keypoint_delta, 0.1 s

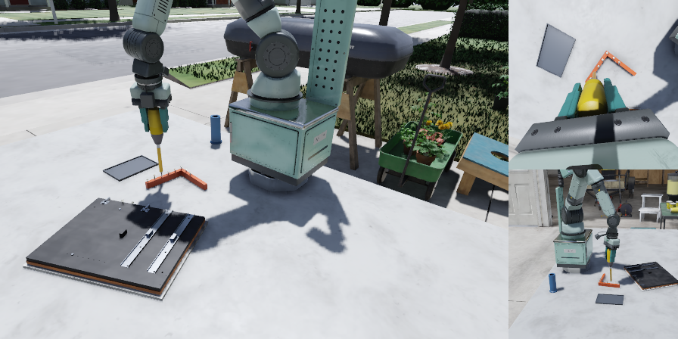R -268 343 860, -1 99 12, 100 1 0, 40. Camera 527, 1 48 88, 100 -3 0

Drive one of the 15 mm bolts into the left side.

R500500500510501500490501500
